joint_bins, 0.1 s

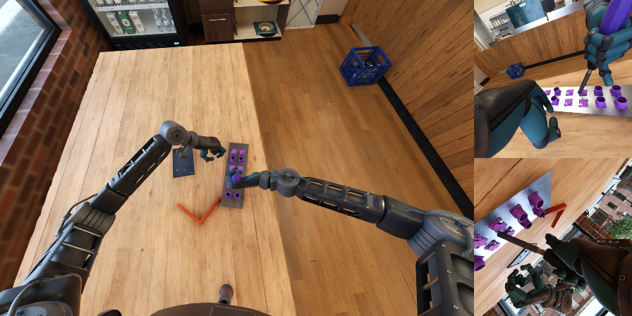R joints 60 44 -96 112 -20 12 -27, 435 70 142, 66 75 -5, -73 61 -31, 0, tips 66 95 79, 21 30 72, 5 27 64, -12 29 63. L joints 27 37 -35 97 73 -71 -23, 495 135 62, -21 -14 -97, -53 85 0, 3, tips 18 -34 106, 18 -60 108, 6 -44 74, -10 -40 66. Torso joints 326. Base. Head 7 66. Camera 219 7 707, 41 5 -91, 12 -99 0

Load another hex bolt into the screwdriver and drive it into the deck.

128 128 128 128 128 128 128 0 128 128 128 128 128 128 128 128 128 128 128 128 129 128 128 127 131 126 123 9 128 128 128 128 128 128 128 128 128 128 128 128 128 128 128 128 128 128
